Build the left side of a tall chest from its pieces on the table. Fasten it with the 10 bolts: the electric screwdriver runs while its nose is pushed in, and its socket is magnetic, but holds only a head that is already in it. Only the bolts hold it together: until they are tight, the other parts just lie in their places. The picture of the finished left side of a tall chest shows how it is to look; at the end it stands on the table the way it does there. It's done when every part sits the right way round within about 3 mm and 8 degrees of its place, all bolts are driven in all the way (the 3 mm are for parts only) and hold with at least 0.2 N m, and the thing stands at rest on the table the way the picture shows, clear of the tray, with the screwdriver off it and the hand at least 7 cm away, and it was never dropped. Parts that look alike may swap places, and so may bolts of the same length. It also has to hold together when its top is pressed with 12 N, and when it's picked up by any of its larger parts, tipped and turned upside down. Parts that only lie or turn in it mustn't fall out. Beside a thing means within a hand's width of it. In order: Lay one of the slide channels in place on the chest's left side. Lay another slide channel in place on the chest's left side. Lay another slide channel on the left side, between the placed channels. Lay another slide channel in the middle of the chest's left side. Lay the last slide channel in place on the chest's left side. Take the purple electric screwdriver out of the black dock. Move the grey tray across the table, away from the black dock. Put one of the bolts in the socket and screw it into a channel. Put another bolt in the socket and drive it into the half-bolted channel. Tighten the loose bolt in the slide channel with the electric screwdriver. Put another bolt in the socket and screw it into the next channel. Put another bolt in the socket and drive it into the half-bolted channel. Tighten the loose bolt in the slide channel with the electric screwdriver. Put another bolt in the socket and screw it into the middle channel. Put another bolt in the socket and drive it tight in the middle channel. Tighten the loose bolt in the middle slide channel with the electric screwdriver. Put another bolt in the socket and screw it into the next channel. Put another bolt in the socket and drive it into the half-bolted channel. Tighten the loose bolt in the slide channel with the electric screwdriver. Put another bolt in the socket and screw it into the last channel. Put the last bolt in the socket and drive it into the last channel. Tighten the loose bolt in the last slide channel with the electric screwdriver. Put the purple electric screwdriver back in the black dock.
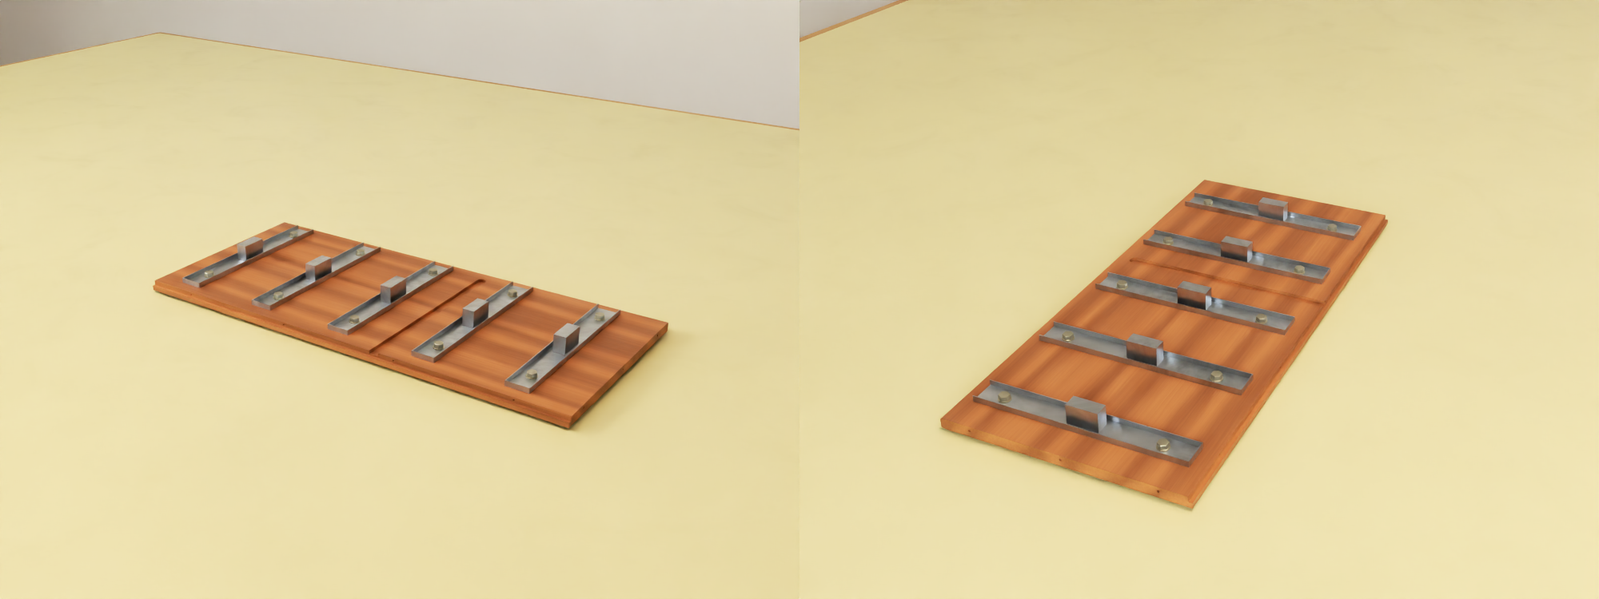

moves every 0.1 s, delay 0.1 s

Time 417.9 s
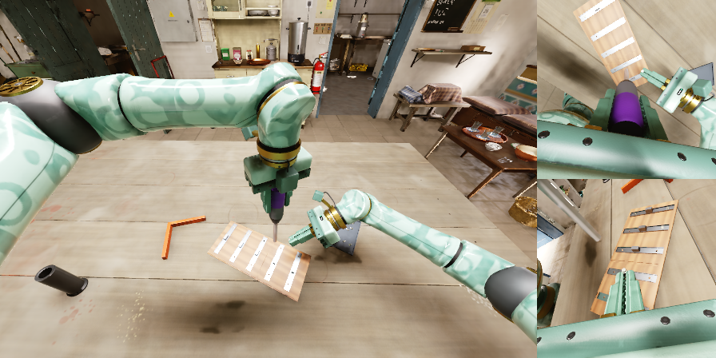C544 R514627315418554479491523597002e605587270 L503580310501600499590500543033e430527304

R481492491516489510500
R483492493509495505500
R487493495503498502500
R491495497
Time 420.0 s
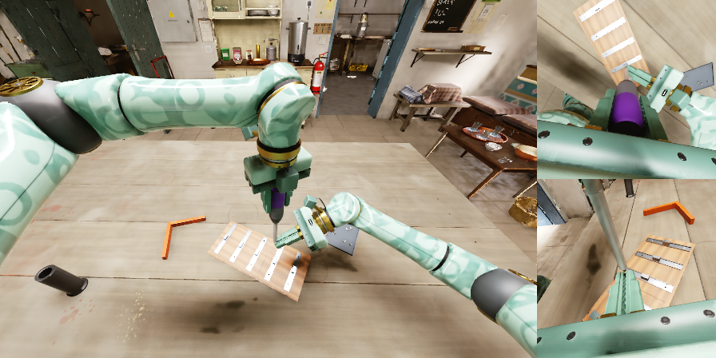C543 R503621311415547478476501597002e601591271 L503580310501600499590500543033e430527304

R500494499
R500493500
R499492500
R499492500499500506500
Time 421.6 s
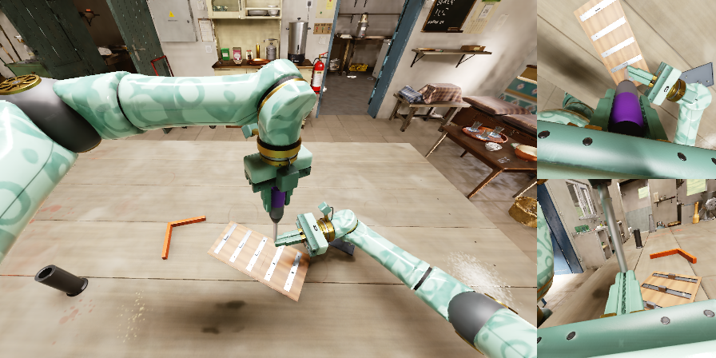C544 R503618311403502475475501597002e593601264 L503579310501600499590500543033e430527304

R499503499
R499504499
hold
hold
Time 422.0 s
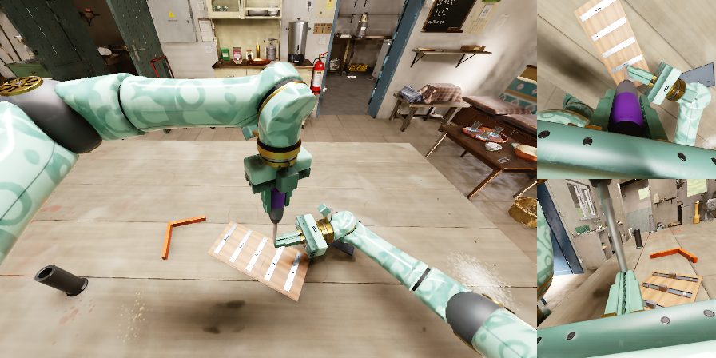C544 R503619311403501475475501597001e593602264 L503580310500600498590500543033e430527304

hold
hold
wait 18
R499500499500500500514
R499500499500500500508
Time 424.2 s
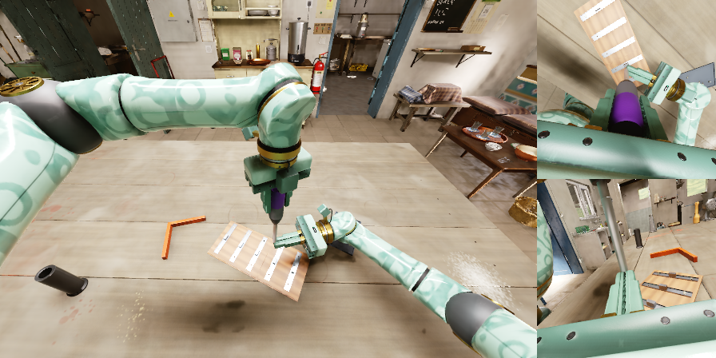C543 R503620310403501475475501597001e593602264 L503580310500600498590501543033e431527304

hold
R500499500
R501499500
R505499501 L499496499
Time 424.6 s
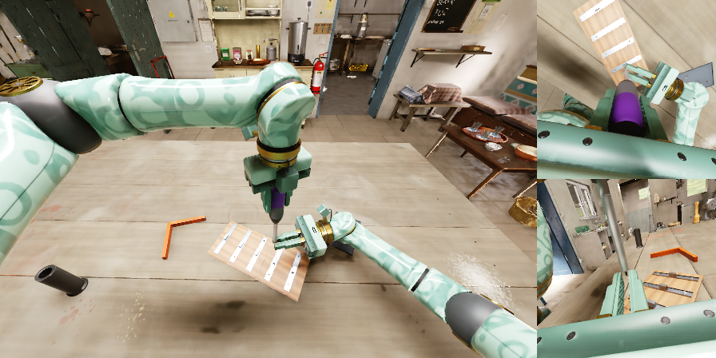C543 R502620310403501475475501597009e592602264 L503580310501600499590500543033e430527304

R508500501501500499500 L496495499
R507503501502500494500 L488498499
R503508500503499488500 L479505500
R492515497506499479500 L469514500
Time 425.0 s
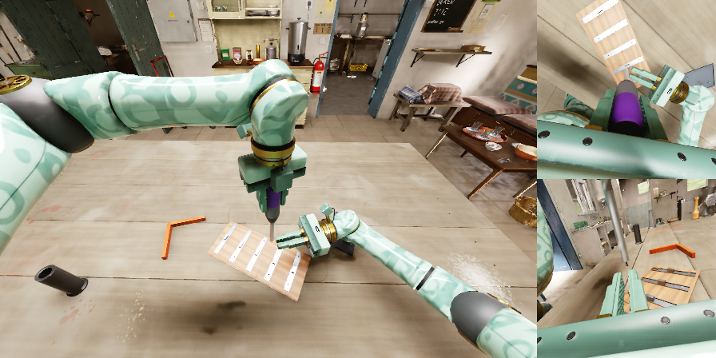C543 R505621311403507475475501597009e594601264 L499579310501600499590500543033e428527304

R481521493508498471500e504488513 L464521500
R477524491509498467500 L462525501
R477524492509498467500 L463526502
R483523494508498471500 L465525502
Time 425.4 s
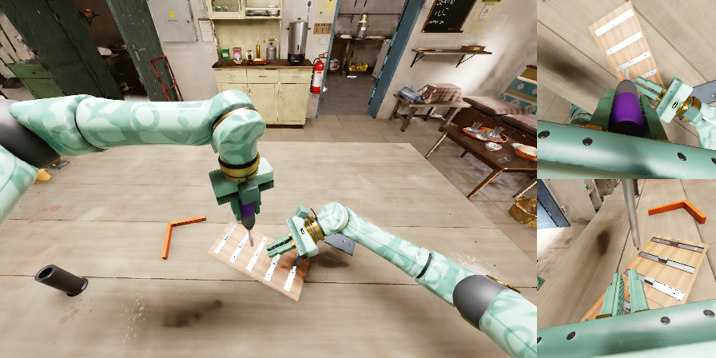C543 R497630308416549476473501596009e596596270 L485589311501600499590499543033e414532302

R489522496507499478500 L467525501
R495520498504499487500 L475522500
R498517499501500494500 L484518499
R501514499 L492512499
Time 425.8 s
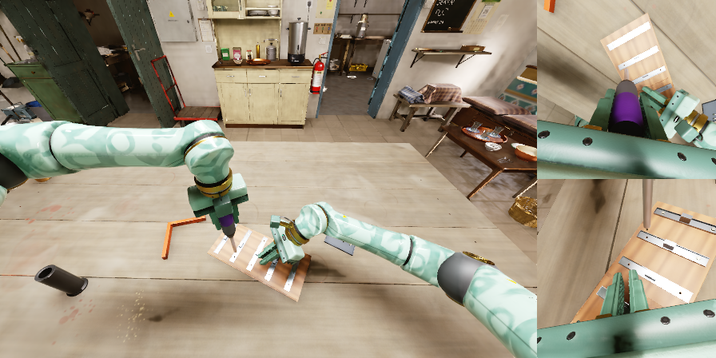C543 R493639307433571479471501596009e591591278 L472600312501600499590499543033e402538297

R500510498 L498507500
R500507499 L500502500
R500505500
R500504500
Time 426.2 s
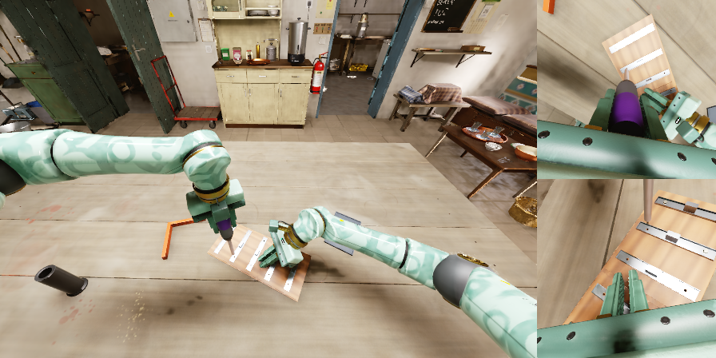C543 R493643307433571479471501596009e589593278 L471603312501600499590500543033e400540296

hold
R500505500
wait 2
R500505500501500499500
hold
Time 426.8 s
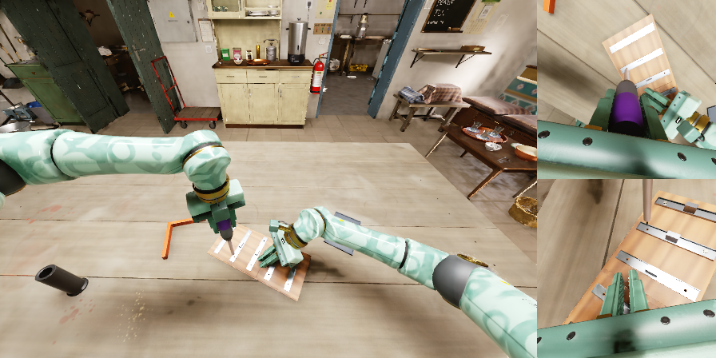C543 R493643307433571479471501596009e589593278 L471603312501600499590500543033e400540297

hold
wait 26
L500502500
L500504500
L500505500
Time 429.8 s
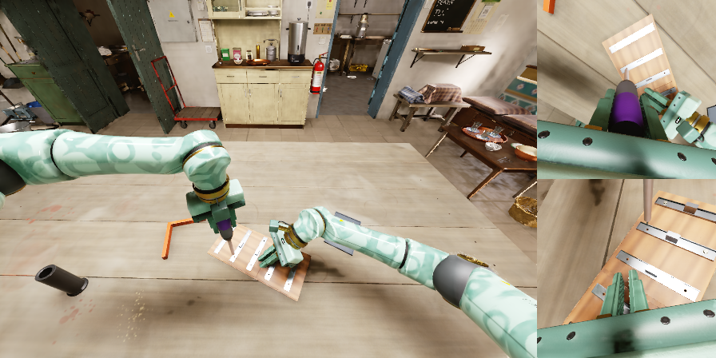C543 R493643307433571479471501596009e589593278 L471603312501600499590500543033e400540297

L500504500
L501503500
hold
L500501500
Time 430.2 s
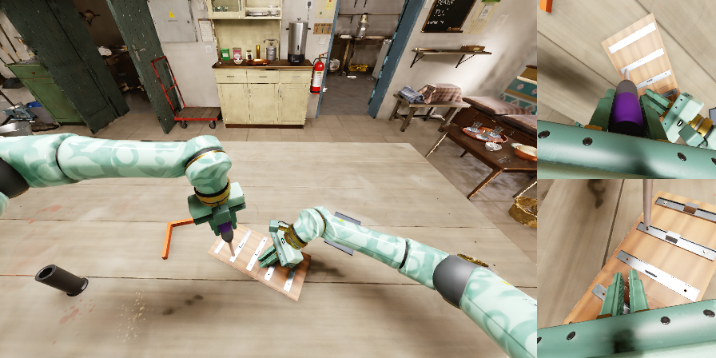C543 R493643307433571479471501596009e589593278 L471605312501600499590500543033e400541297

L500501500
L500502500
hold
L500500501
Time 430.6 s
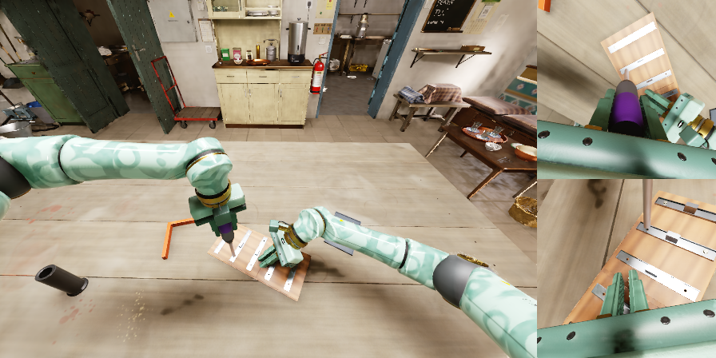C543 R493643307433571479471501596009e589593278 L471606312501600499590500543033e401542297

hold
hold
hold
hold
hold
L500499500
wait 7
L499500501
L499501501
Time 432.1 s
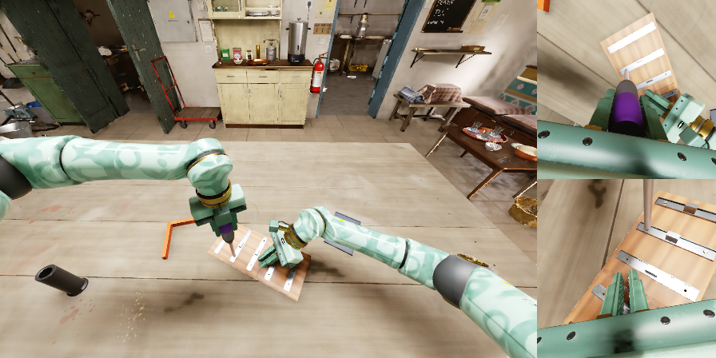C543 R493643307433571479471501596009e589593278 L471607312501600499590500543033e401542297

L500502501
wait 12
L500499500
hold
L499498500
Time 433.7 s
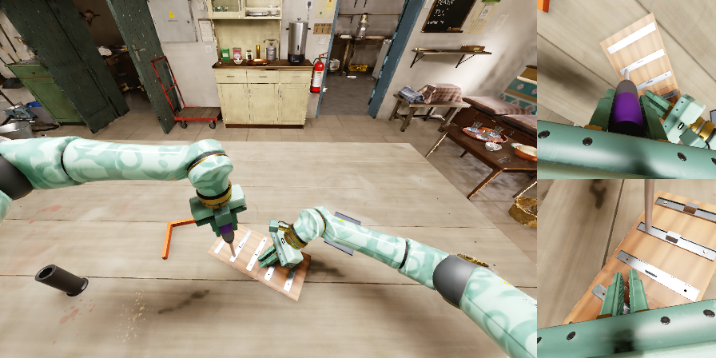C543 R493643307433571479471501596009e589593278 L471607312501600499590500543033e401542297

L499498499
L499499499
L499501500
hold
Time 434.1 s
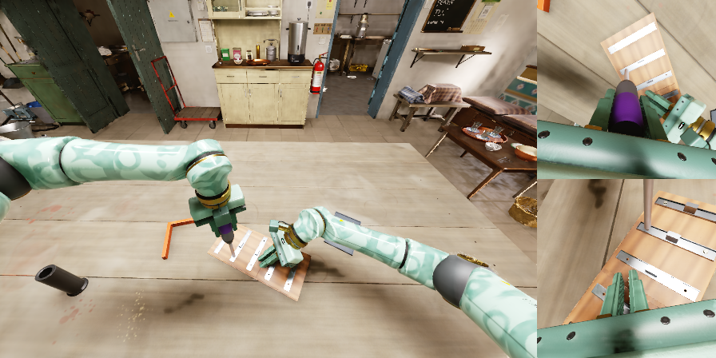C543 R493643307433571479471501596009e589593278 L471607312501600499590500543033e400542297

L500500500
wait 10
L500503500
L499505500
L499505500
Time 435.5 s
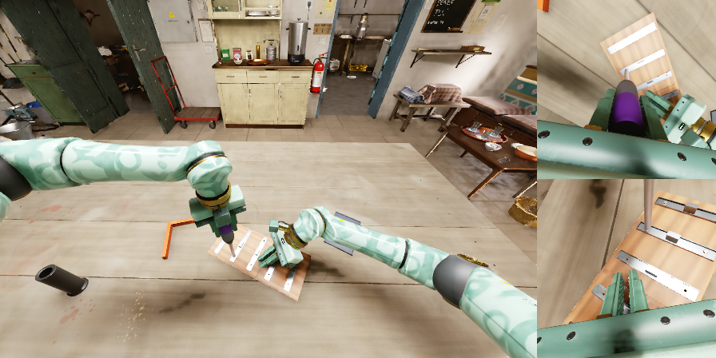C543 R493643307433571479471501596009e589593278 L471608312501600499590500543033e400543297

hold
hold
L500503500
L500504500
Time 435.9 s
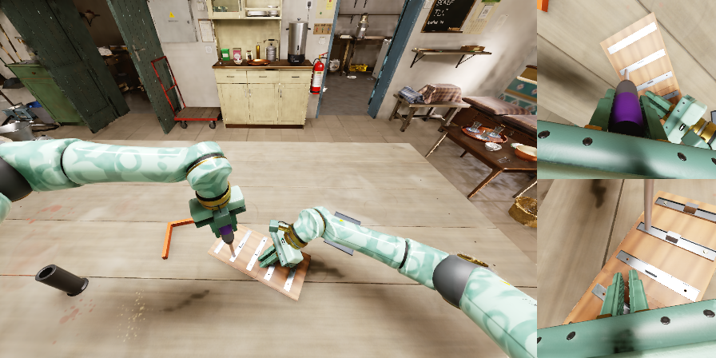C543 R493643307433571479471501596009e589593278 L471608312501600499590500543033e400543297

hold
hold
hold
hold
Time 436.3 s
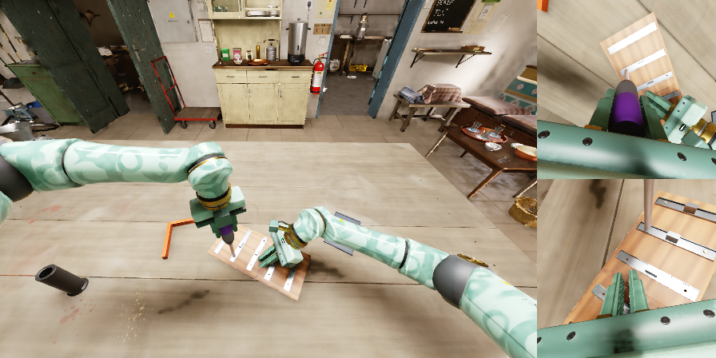C543 R493643307433571479471501596009e589593278 L471609312501600499590500543033e400543297

hold
hold
hold
L500504500
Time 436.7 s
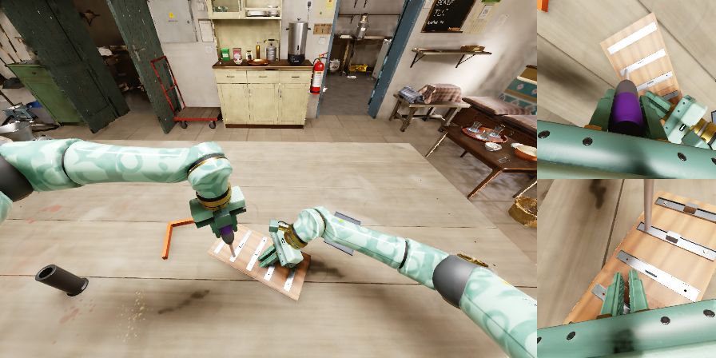C543 R493643307433571479471501596009e589593278 L471609312501600499590500543033e400543297

hold
hold
L499503499
hold
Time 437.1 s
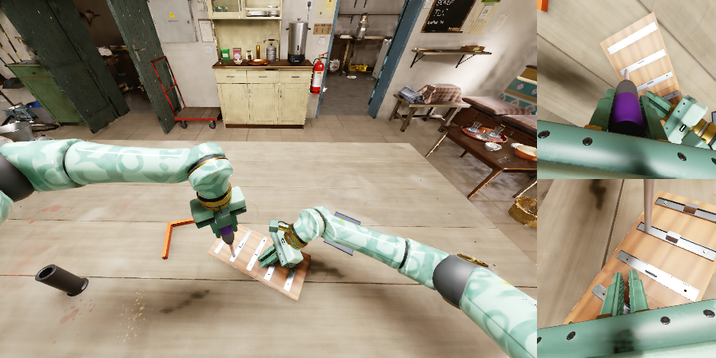C543 R493643307433571479471501596009e589593278 L471609312500600499590500543033e401543297

hold
hold
hold
L500504500
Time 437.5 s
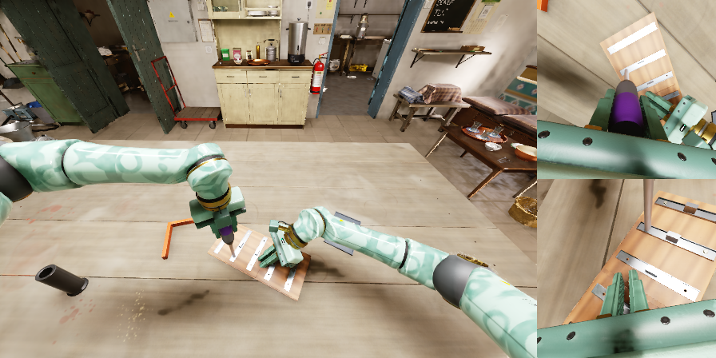C543 R493643307433571479471501596009e589593278 L471609312501600500590500543033e400543297

hold
hold
hold
hold
